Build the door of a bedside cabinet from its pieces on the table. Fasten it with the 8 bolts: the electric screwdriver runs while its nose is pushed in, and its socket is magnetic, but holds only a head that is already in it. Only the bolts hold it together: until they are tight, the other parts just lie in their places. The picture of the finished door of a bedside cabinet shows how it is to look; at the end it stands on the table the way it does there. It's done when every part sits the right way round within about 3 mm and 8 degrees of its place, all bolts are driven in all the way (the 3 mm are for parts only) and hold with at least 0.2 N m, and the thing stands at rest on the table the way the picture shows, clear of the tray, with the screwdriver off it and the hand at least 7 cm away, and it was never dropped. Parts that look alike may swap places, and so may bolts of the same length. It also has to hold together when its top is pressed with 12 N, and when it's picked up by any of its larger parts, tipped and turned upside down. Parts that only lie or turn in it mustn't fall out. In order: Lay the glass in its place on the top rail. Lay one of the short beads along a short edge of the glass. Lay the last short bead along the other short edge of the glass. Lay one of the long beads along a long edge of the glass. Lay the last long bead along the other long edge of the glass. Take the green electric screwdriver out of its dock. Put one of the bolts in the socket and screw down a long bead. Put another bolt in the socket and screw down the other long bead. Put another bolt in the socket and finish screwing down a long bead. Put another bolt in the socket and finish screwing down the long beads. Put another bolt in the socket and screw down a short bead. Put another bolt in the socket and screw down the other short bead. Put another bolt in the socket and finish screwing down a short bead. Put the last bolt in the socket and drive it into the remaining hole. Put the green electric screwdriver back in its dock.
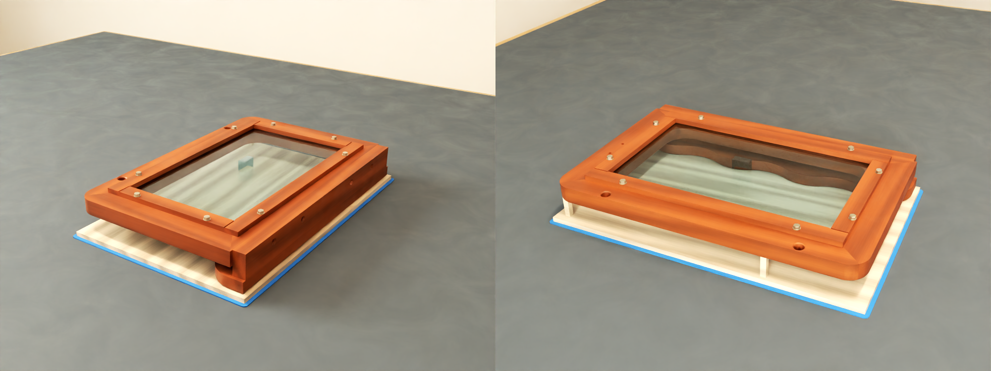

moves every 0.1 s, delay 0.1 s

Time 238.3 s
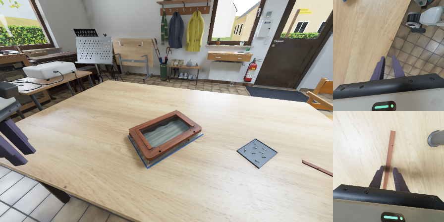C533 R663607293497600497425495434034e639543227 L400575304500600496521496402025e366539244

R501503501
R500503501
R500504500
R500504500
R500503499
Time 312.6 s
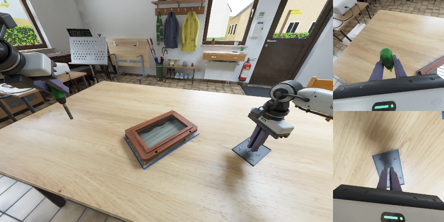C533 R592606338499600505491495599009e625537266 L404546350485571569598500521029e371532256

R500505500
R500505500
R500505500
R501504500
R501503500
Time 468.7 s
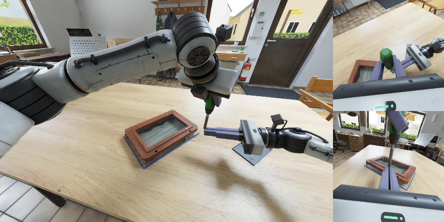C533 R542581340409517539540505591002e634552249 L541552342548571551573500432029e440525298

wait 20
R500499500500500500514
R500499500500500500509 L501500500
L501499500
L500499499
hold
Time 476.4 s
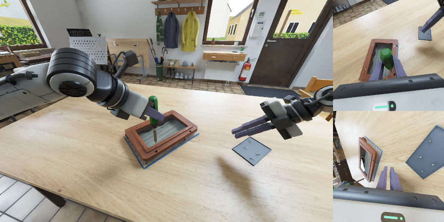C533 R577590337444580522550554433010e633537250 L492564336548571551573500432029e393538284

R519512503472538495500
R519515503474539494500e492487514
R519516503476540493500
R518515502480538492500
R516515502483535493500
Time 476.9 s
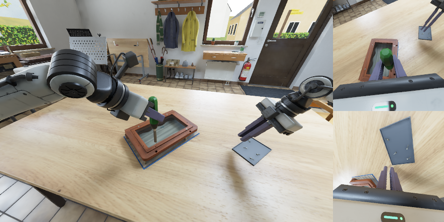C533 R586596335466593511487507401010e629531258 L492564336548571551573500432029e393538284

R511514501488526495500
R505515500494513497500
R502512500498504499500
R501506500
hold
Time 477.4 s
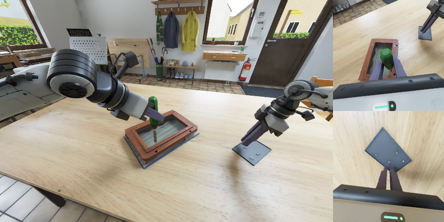C533 R588603335474596506457494410010e627531262 L492564336548571551573500432029e393538284

hold
hold
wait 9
L500500500
L500503500
L499505499
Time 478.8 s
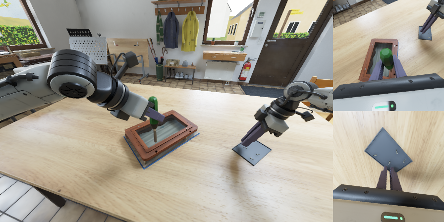C533 R588603335474596506457494410010e627531262 L492564336548571551573500432029e393538284

L499505499
L499505499
L499505499
L500503499
L500501500
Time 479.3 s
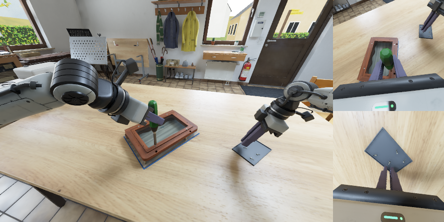C533 R588603335474596506457494410010e627531262 L492567335548571551573500432029e393540283

L500500500
hold
L500500500
hold
hold
hold
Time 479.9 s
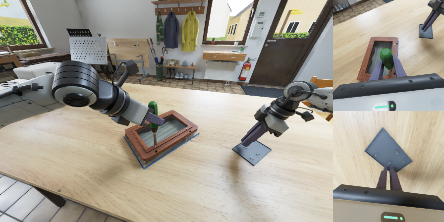C533 R588603335474596506457494410010e627531262 L492568335548571551573500432029e393540283

hold
L499500499
hold
L500500499
hold
L501500500
hold
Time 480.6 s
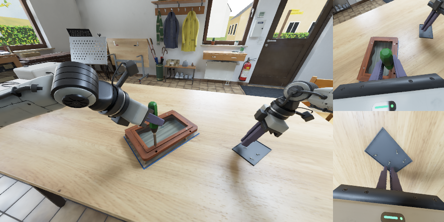C533 R588603335474596506457494410010e627531262 L492568335548571551573500432029e393540283

hold
hold
L499499500
L499500500
hold
L500500500
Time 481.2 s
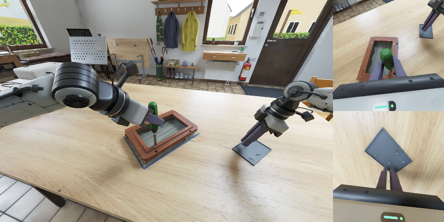C533 R588603335474596506457494410010e627531262 L492568335548571551573500432029e392540283

hold
L500501500
hold
L500501499
L500501499
L500501500
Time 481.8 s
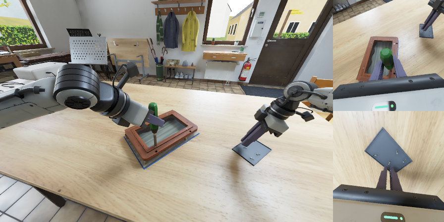C533 R588603335474596506457494410010e627531262 L492569335548571551573500432029e392541283

L499501500
L500502500
L500502500
L500503500
L500504500
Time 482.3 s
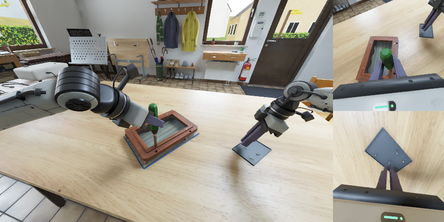C533 R588603335474596506457494410010e627531262 L492570335548571551573500432029e392541283

L500505500
L500499500
hold
hold
hold
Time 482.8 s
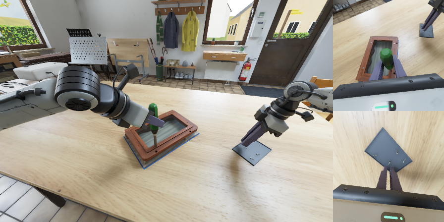C533 R588603335474596506457494410010e627531262 L492570335548571551573500432029e392541283

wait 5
L500501500
L500502500
L500503500
L500504500
L500505500
L500505500
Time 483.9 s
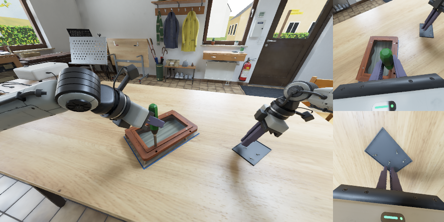C533 R588603335474596506457494410010e627531262 L492570335548571551573500432029e392542283

L500505500
L499506500
hold
hold
hold
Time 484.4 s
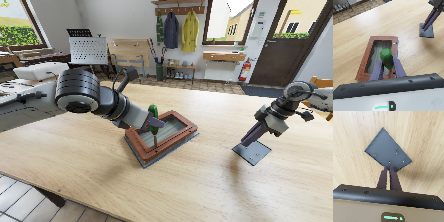C533 R588603335474596506457494410010e627531262 L492571335549571551573500432029e392542283

L500505500
hold
hold
L500505500
L500506500
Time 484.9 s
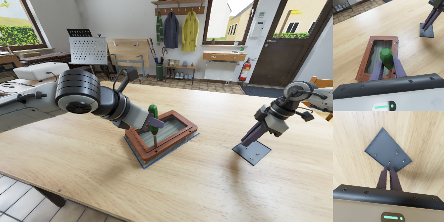C533 R588603335474596506457494410010e627531262 L492571335548571551573500432029e392542283

hold
hold
hold
hold
hold
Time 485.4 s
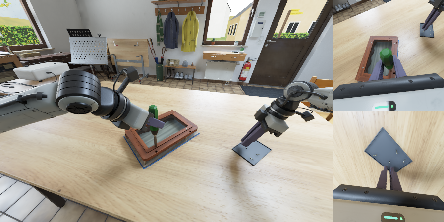C533 R588603335474596506457494410010e627531262 L492571335548571551573500432029e392542283

hold
L500506500
hold
hold
hold
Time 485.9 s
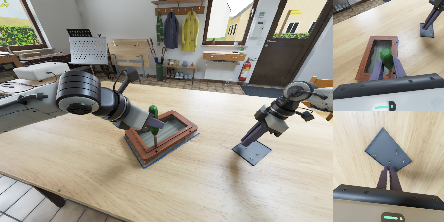C533 R588603335474596506457494410010e627531262 L492571335548571551573500432029e392542283

hold
hold
hold
L500506500
hold
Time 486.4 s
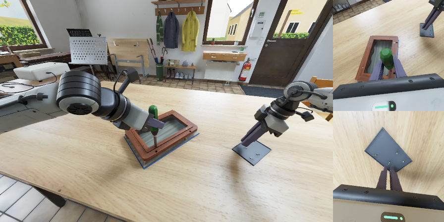C533 R588603335474596506457494410010e627531262 L492571335548571551573500432029e392542283

hold
hold
hold
hold
hold
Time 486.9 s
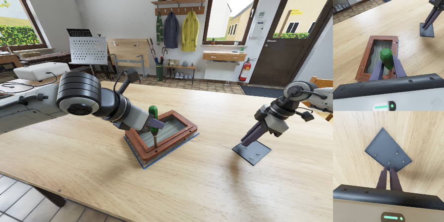C533 R588603335474596506457494410010e627531262 L492572335548571551573500432029e392542283

L500506500
hold
hold
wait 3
L500504500
L500502501
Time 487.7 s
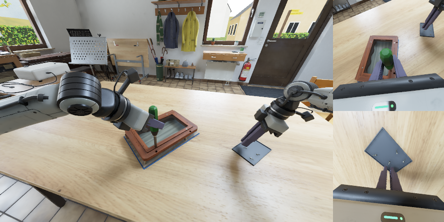C533 R588603335474596506457494410010e627531262 L492572335548571551573500432029e392543283

L500500501
L500499500
L500500500
hold
hold
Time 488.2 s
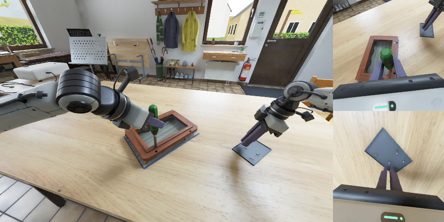C533 R588602335474596506457494410010e627531262 L492571335548571551573500432029e392542283

hold
hold
hold
hold
hold
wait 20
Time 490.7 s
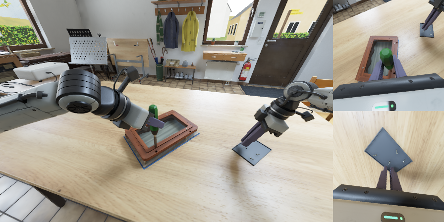C533 R588603335474596506457494410010e627531262 L492571335548571551573500432029e392542283

hold
hold
hold
hold
hold
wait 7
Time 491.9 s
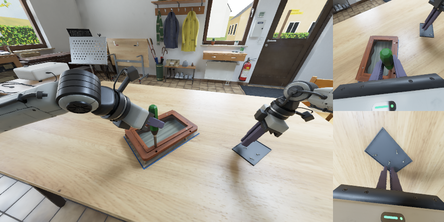C533 R588603335474596506457494410010e627531262 L492571335548571551573500432029e392542283

hold
hold
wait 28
R500502500501501503500
R501503499502502506500
R502504499503502507500
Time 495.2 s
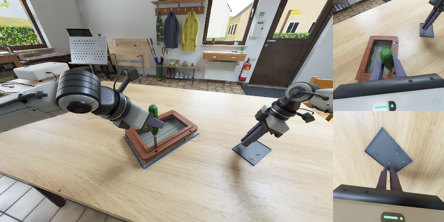C533 R588603335470595508456493411010e628532260 L492571335548571551573500432029e392542283

R501504499503502506500
R501504500502501504500
R500504500501500502500
R500505500
R500506500
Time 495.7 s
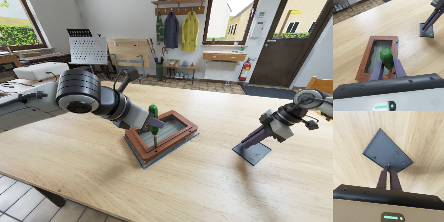C533 R589606335464593511455493411010e630535257 L492571335548571551573500432029e392542283

R500505500
R500504500
R500504500
R500503500
R500503500
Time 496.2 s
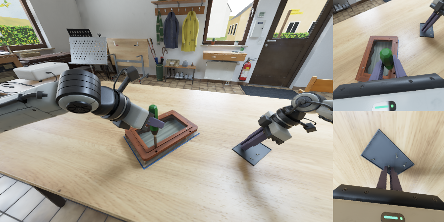C533 R589608335464593511455493411010e630536257 L492571335548571551573500432029e392542283

R500503500
R500504500
R500500500 L500500500
hold
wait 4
R500500500500500500497
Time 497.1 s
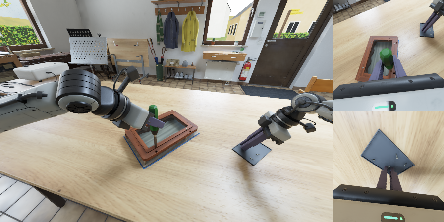C533 R589608335464593511455493411010e630536257 L492571335548571551573500432029e392542283

hold
hold
hold
R500500500500500500497
hold
hold
